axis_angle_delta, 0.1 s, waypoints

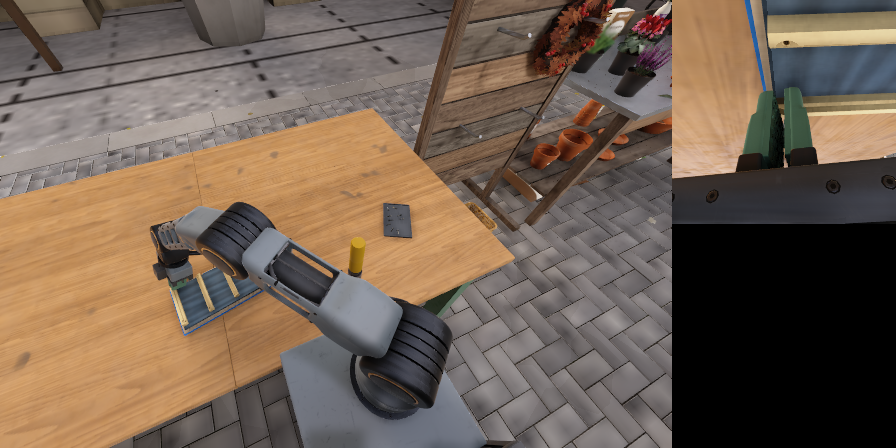R 504 425 43, -10 33 -94, -94 -35 -2, 6. Base. Camera 9 138 773, 56 -23 -79, -38 -92 0

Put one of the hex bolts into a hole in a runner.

position: 0.0 0.0 -0.5; rotation: -0.59 -0.52 0.62 0.2; gripper: 0.0
